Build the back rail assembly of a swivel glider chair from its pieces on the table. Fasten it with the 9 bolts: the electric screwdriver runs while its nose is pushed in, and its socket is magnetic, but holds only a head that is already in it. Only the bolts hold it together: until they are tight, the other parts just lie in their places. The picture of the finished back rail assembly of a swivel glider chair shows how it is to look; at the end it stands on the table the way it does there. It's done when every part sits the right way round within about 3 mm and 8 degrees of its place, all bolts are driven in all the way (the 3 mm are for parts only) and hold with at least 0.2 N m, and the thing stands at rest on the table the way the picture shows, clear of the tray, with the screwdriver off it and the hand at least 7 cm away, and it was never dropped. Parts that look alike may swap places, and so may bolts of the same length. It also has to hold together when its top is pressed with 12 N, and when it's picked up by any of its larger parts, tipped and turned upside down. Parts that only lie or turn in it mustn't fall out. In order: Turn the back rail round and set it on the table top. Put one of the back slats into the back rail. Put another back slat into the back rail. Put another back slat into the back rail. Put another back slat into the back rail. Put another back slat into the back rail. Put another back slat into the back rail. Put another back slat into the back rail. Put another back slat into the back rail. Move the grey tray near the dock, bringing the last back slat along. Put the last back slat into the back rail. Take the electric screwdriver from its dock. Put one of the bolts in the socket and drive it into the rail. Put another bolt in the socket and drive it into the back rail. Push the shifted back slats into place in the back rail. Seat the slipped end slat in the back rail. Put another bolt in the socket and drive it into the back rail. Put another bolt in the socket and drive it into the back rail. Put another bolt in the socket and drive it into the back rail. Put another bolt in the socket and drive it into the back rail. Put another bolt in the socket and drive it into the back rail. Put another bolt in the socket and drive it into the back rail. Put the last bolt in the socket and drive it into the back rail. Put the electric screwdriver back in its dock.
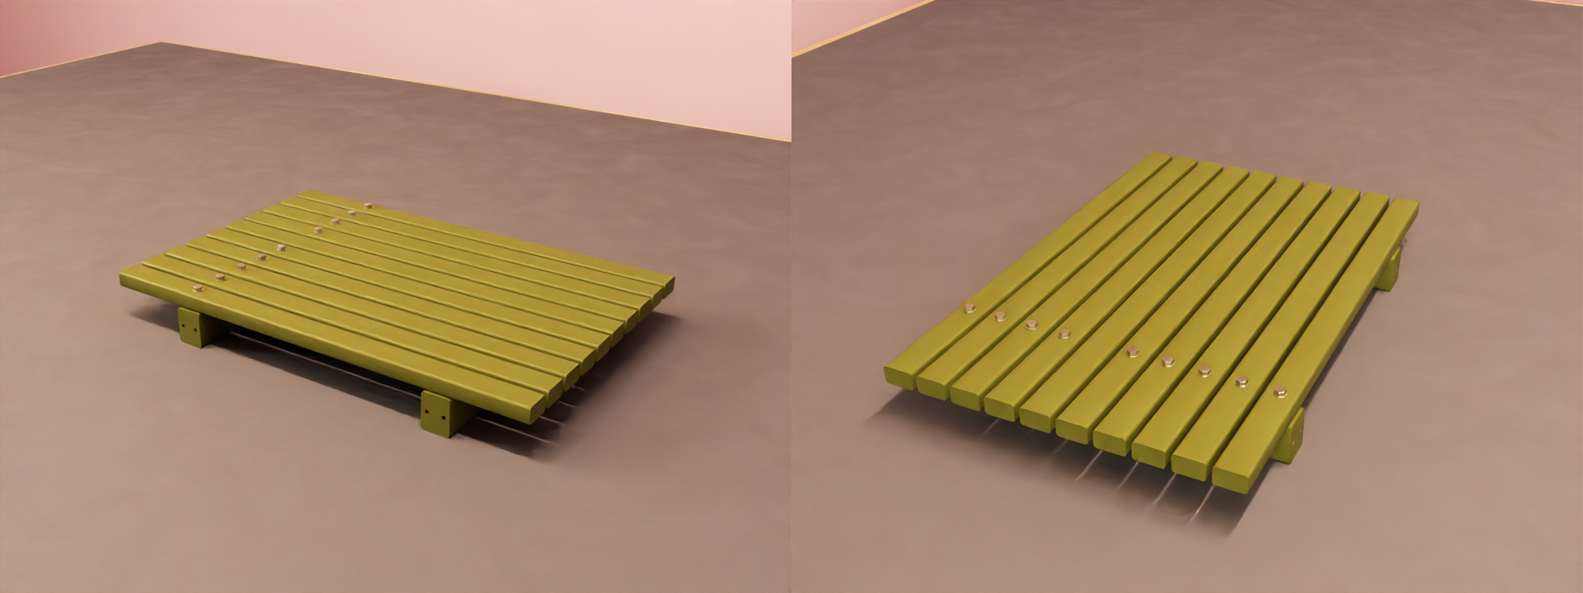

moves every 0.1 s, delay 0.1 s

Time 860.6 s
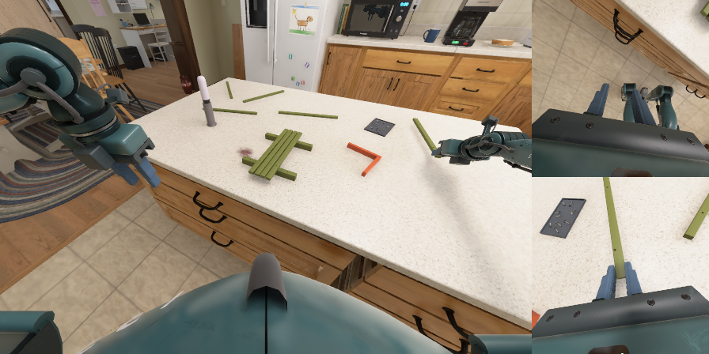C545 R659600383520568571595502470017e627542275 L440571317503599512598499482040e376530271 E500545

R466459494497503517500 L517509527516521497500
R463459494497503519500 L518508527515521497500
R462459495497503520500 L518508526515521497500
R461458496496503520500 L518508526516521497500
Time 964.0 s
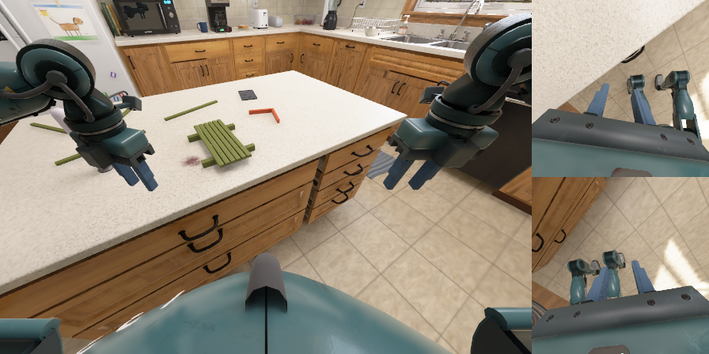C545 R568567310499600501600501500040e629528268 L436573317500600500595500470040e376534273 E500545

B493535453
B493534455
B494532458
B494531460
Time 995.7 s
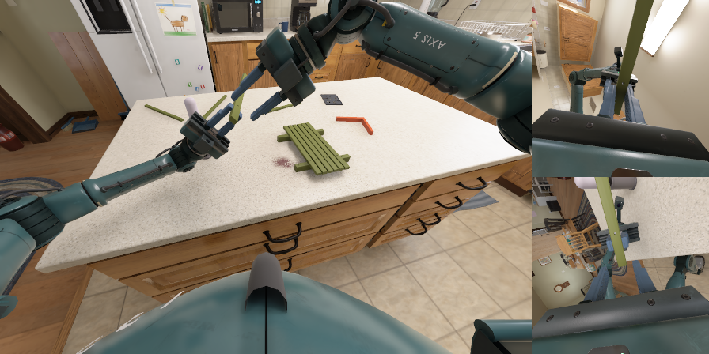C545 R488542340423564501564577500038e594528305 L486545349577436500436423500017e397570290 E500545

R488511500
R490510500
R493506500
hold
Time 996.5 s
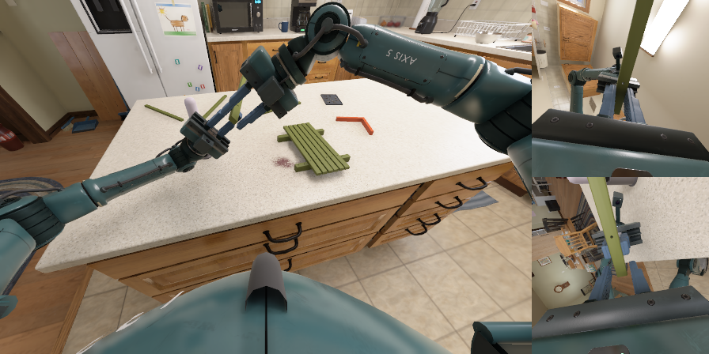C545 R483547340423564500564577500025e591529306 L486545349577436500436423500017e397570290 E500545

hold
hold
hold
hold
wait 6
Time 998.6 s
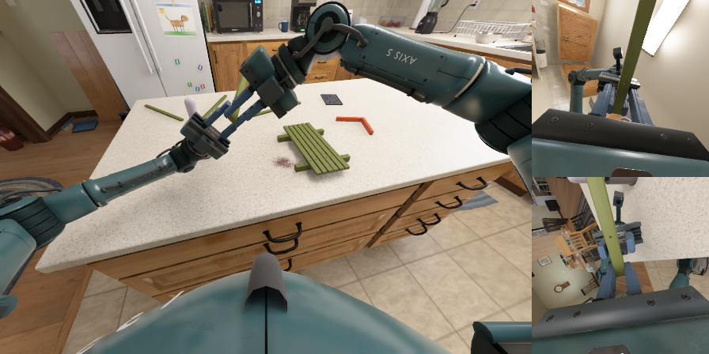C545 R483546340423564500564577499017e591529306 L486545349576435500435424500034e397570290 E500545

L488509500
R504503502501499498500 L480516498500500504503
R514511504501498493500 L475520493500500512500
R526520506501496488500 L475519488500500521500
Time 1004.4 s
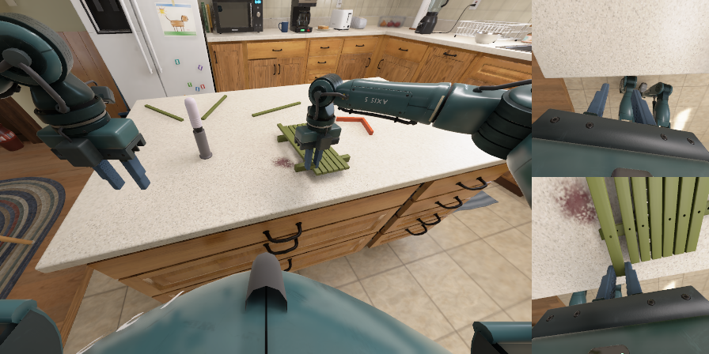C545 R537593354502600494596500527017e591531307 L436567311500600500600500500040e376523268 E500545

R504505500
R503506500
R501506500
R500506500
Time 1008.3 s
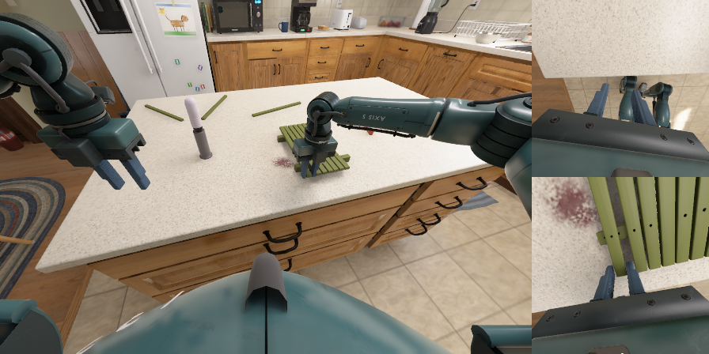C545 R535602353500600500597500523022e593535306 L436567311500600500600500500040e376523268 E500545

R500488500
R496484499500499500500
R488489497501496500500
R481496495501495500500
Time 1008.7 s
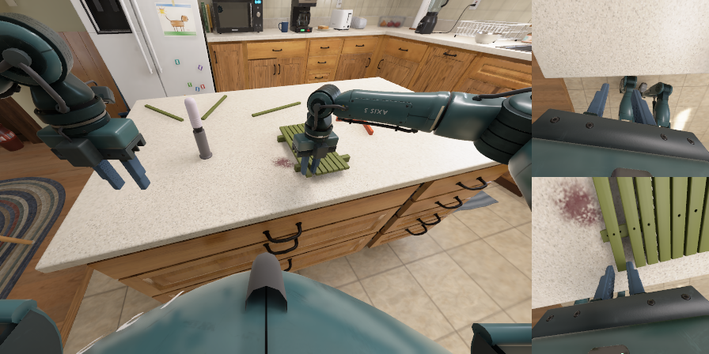C545 R533597352500600500597500525022e592532306 L436567311500600500600500500040e376523268 E500545

R479501494
R483505495
R492510498
R502511501
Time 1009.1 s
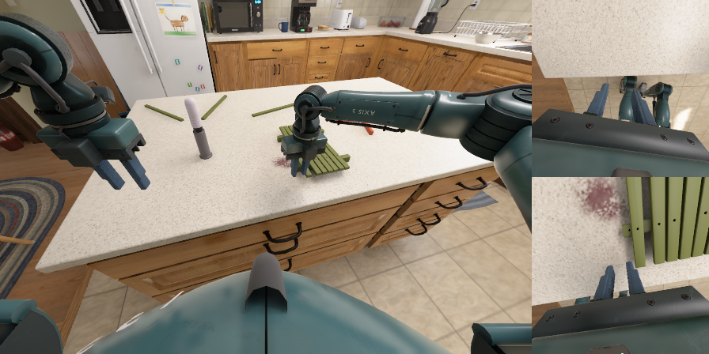C545 R526598351500600501596500528022e588533308 L436567311500600500600500500040e376523268 E500545

R508507502
R509503502
R507501501
R506501501
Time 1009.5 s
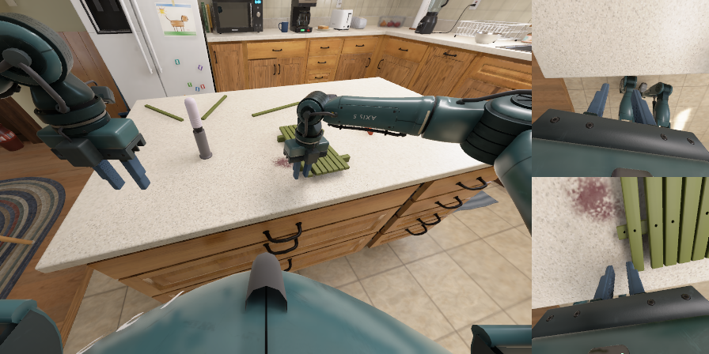C545 R529601351500600501596500528022e590534307 L436567311500600500600500500040e376523268 E500545

R504500501
R503500501
hold
R500499500
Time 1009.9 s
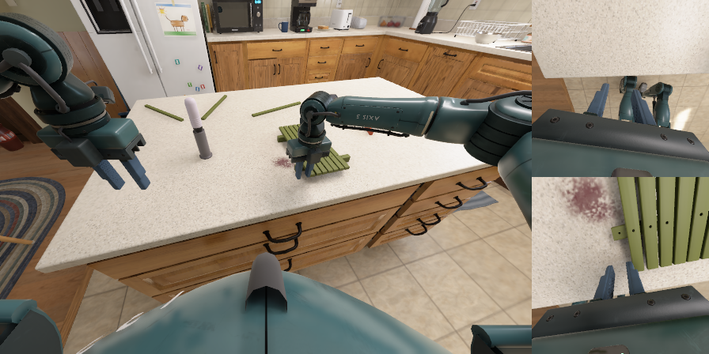C545 R531601352500600501596500528022e591535307 L436567311500600500600500500040e376523268 E500545

R497499499
R495495498
R495489499e497491501
R497484500
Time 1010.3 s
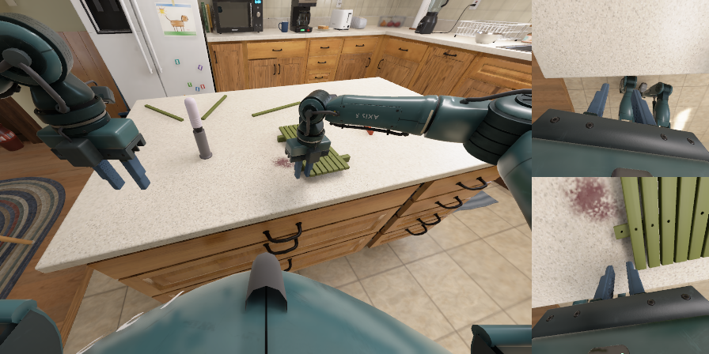C545 R529599351500600501596500528022e590534307 L436568311500600499600500500040e376523268 E500545

R499481500
R500484500 L500501500
R500491500
hold
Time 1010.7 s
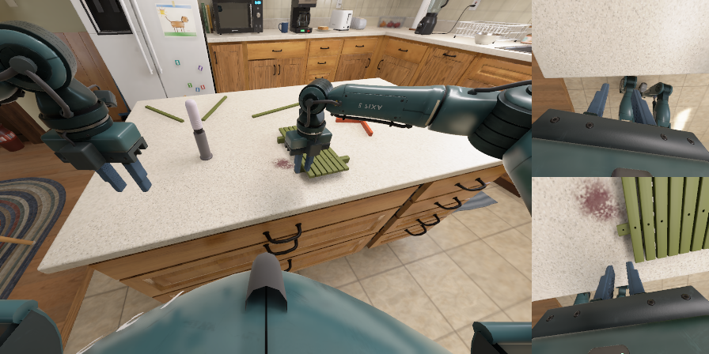C545 R529594351500600501596500528022e590531307 L436569311500600499600500500040e376523268 E500545

hold
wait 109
R505497496500495500506 L499499500
R513493488500487500500 L498497499
R523488479500479500506 L499496499500500499500
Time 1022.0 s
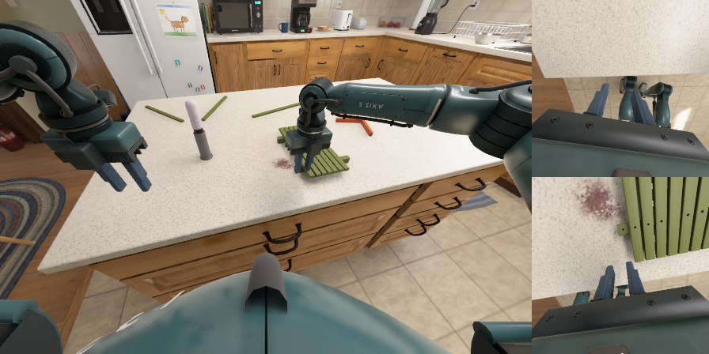C545 R530593350500600501595500530023e591531306 L436568311500600499600500500040e376523268 E500545

R530484472500472500500
R533482469500468500504
R535481468499466500500
R535481468499466500505
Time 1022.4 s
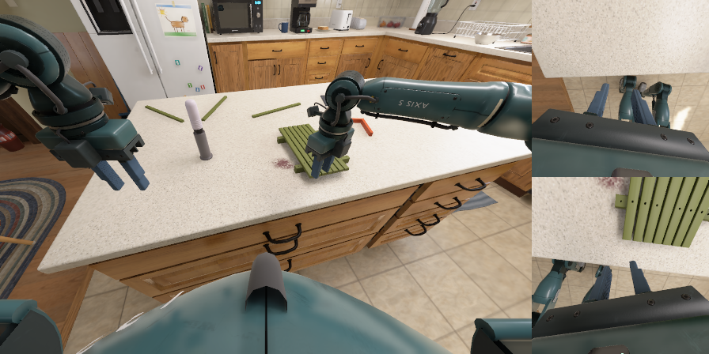C545 R543586338500600501573499568033e609528295 L436567310501600500600499500040e375524267 E500545

R535481468499466500500
R534482468499467500500
R534481470500467500500
R531483473500470500500e523499467
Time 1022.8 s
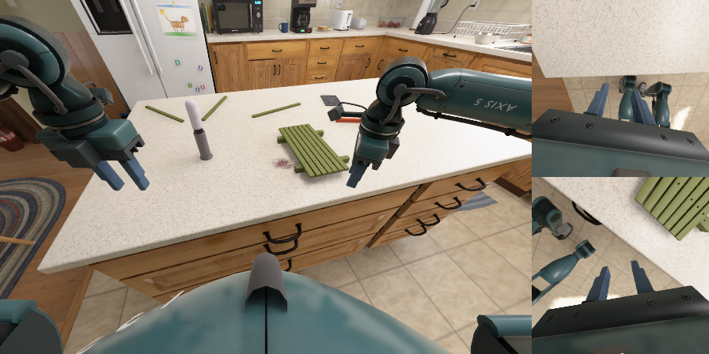C545 R558578324499600501531499595038e622529280 L436567310501600499600499500040e375524267 E500545

R525487478499476499500
R516492486499485499505
R507497494
hold
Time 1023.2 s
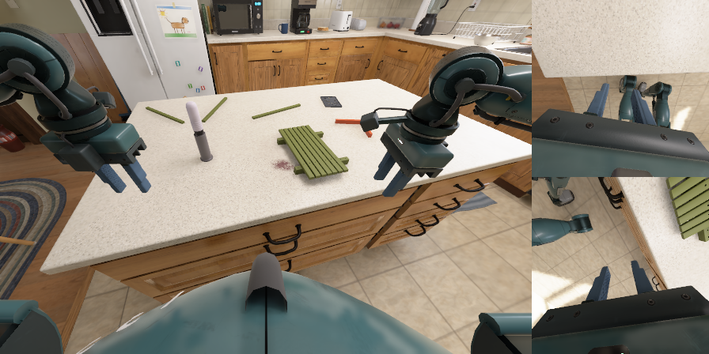C545 R567574316500600501502499600043e627530272 L436569310501600499600499500040e375524267 E500545

R500500500499500500497
hold
R500500500500500500500
hold
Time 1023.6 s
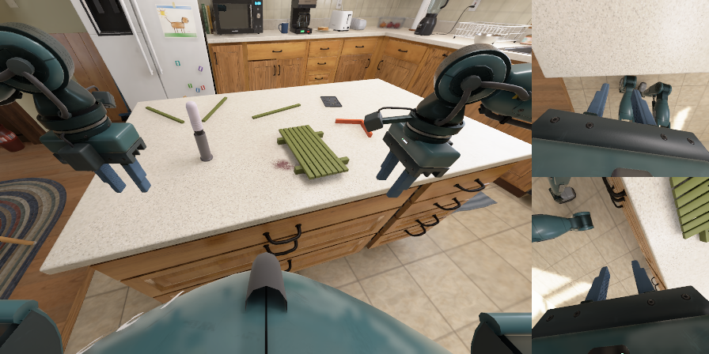C545 R567574316500600500501500600040e627530272 L436569310501600499600499500040e375524267 E500545

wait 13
B500501500
B499503501
L499500500 B498506502
B497510504
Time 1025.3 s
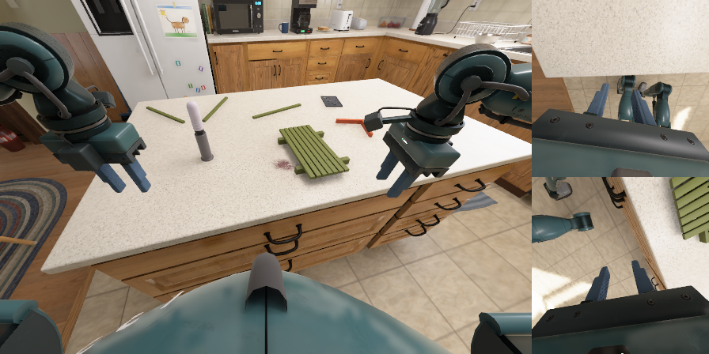C545 R567574316500600500501500600040e628530272 L436569310501600499600499500040e375524267 E500545

B496513505
B496516506
B495519506
B494522507
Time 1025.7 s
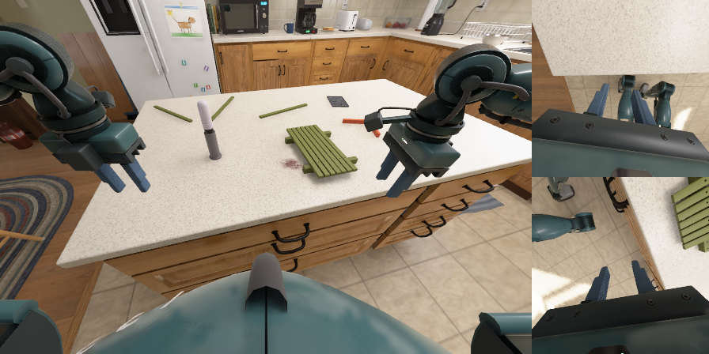C545 R567574316500600500501500600040e627530272 L436569310500600499600500500040e375524267 E500545

B493524508
B492526509
B492528510
B491531511
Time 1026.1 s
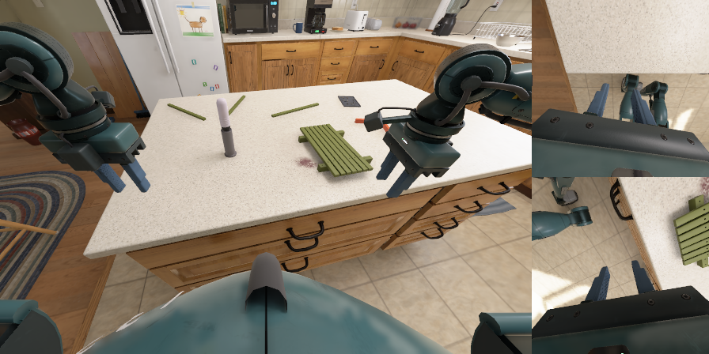C545 R567574316500600500501500600040e627530272 L436569310501600499600499500040e375524267 E500545

B490533512
B490534512
B490535512
B489537513
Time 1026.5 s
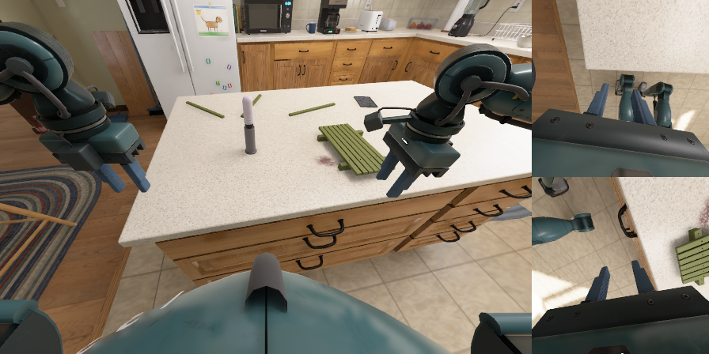C545 R567574316500600500501500600040e629530272 L436569310501600499600499500040e377524268 E500545

B489538514
B488539514
B488540514
B488540514
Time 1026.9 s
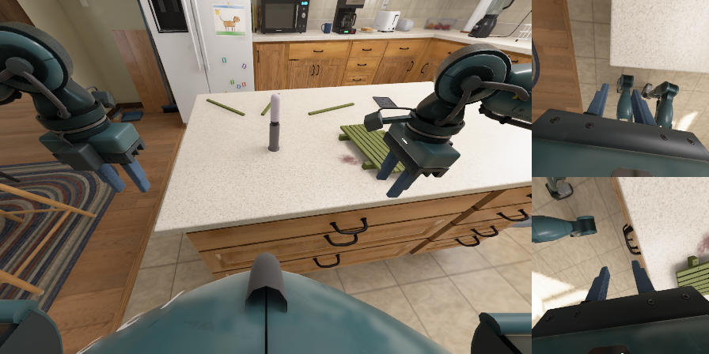C545 R567574316500600500501500600040e630530272 L436569310501600499600499500040e377524268 E500545

B489540514
B489540514
B488539514
B488538513
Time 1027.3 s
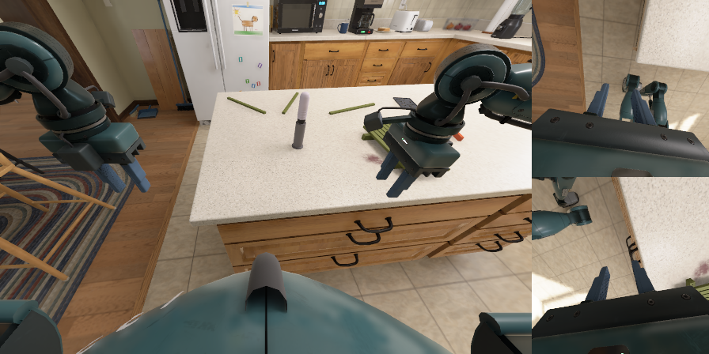C545 R567574316500600500501500600040e627530272 L436569310501600499600499500040e375524267 E500545

B489538513
B490537513
B490535513
B490533512
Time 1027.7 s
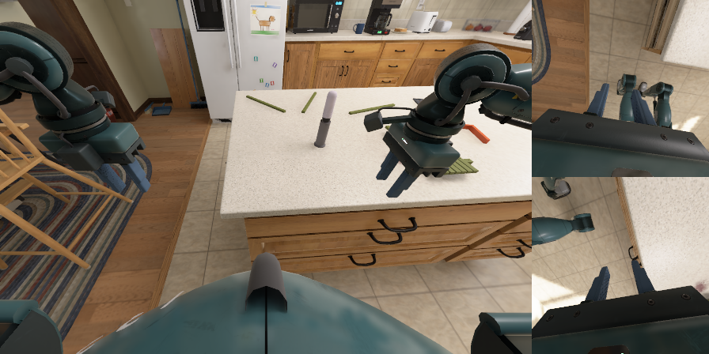C545 R567574316500600500501500600040e627530272 L436569310501600499600499500040e375524267 E500545

B491532511
B491530510
B492528509
B493525509
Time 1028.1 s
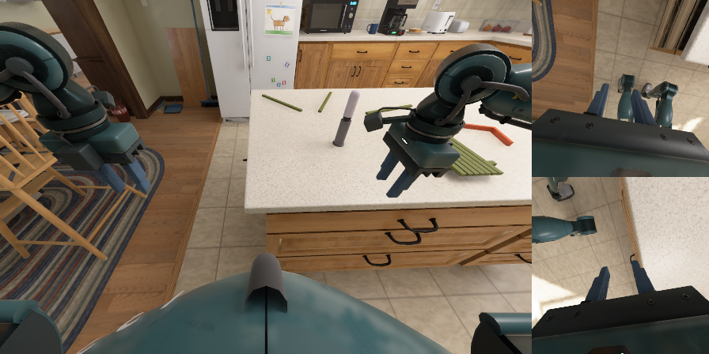C545 R567574316500600500501500600040e627530272 L436569310501600499600499500040e375524267 E500545

B494522508
B494520507
B495517506
B496514505
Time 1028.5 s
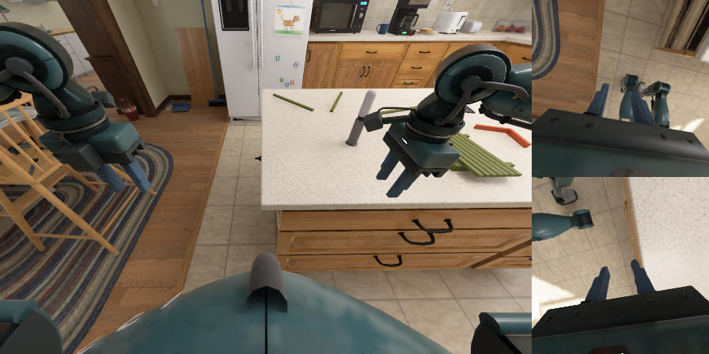C545 R567574316500600500501500600040e628530272 L436569310501600499600499500040e376524268 E500545

B497511504
B497509503
B498506502
hold
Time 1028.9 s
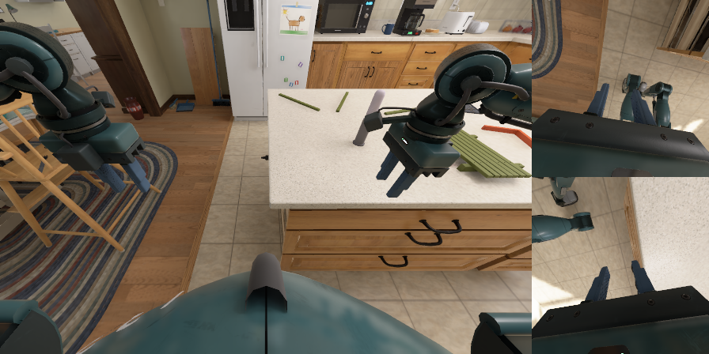C545 R567574316500600500501500600040e627530272 L436569310501600499600499500040e375524267 E500545

B501501499
B501502497
L500500500 B501505494
B502508492
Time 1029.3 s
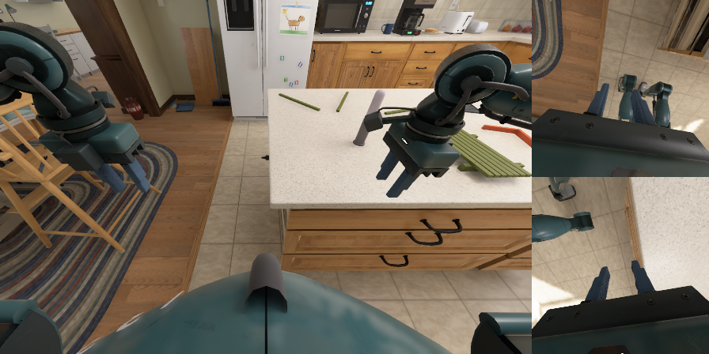C545 R567574316500600500501500600040e627530272 L436569310501600499600499500040e375524267 E500545

B503511490
B503513488
B504515485
B504517483
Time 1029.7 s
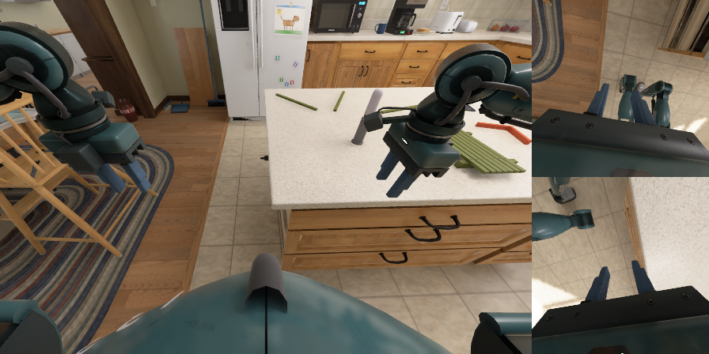C545 R567574316500600500501500600040e627530272 L436569310501600499600499500040e375524267 E500545

B505519481
B506521479
B506523476
B507525475
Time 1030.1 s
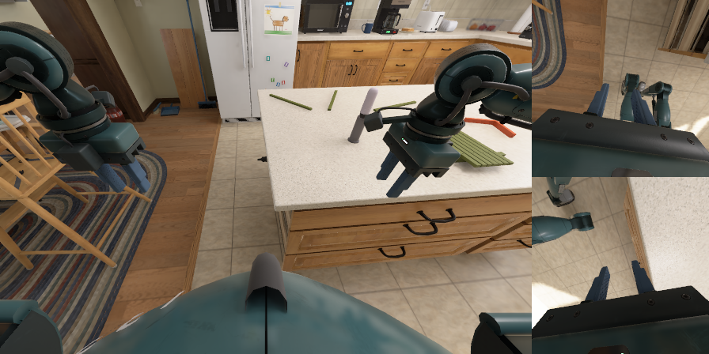C545 R567574316500600500501500600040e628530273 L436569310501600499600499500040e376524266 E500545

B507527473
B508528471
B508530469
B509531469
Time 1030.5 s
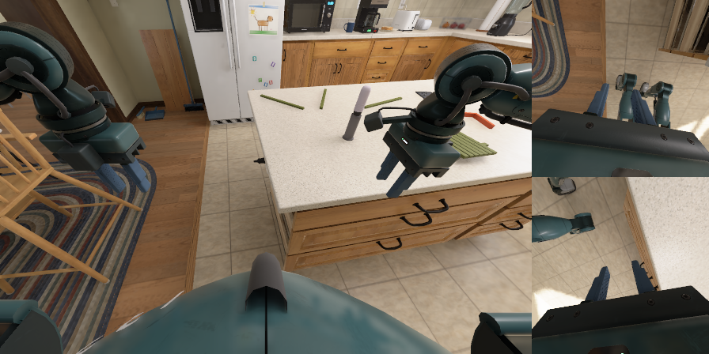C545 R567574316500600500501500600040e627530272 L436569310501600499600499500040e375524267 E500545

B509533467
B509534465
B510535464
B510537463
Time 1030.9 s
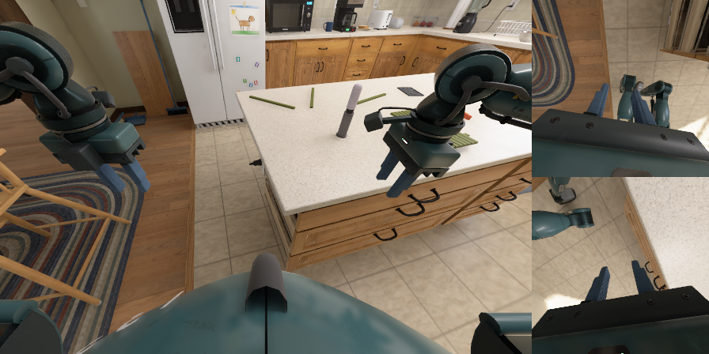C545 R567574316500600501501499600040e627530272 L436569310501600499600499500040e375524267 E500545

B511538463
B511539461
B511539460
B511539460
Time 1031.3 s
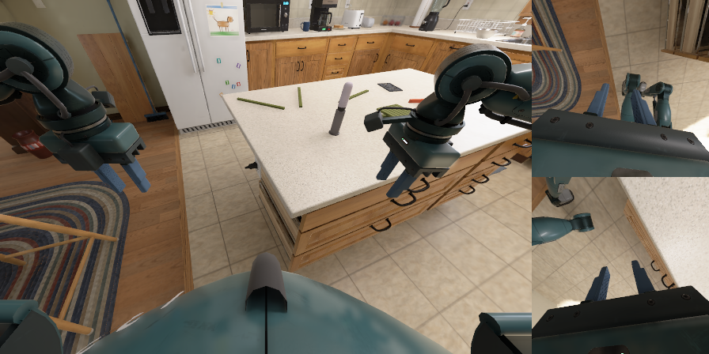C545 R567574316500600500501500600040e627530272 L436569310501600499600499500040e375524267 E500545

B511540460
B512541459
B512541459
B512540459
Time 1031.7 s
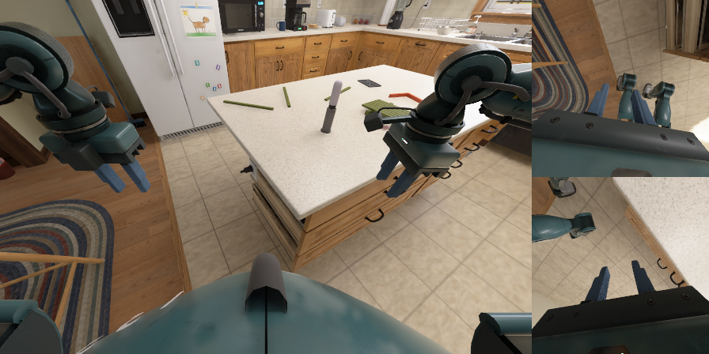C545 R567574316500600501501499600040e627530272 L436569310501600499600499500040e375524267 E500545

B511540459
B511540459
B511540459
B512539460
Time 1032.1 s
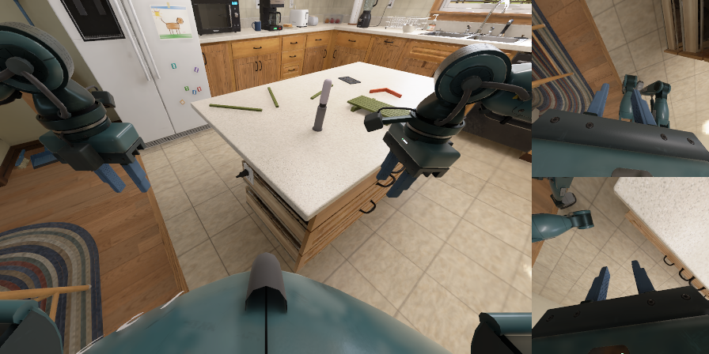C545 R567574316500600501501499600040e627530272 L436569310501600499600499500040e375524267 E500545

B512539460
B511539461
B510538463
B510536464
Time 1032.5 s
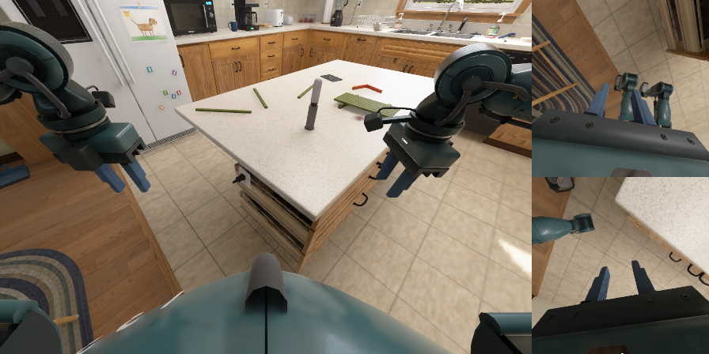C545 R567574316500600500501500600040e629530273 L436569310501600499600499500040e377524265 E500545

B510535464
B509534465
B509533467
B509531469
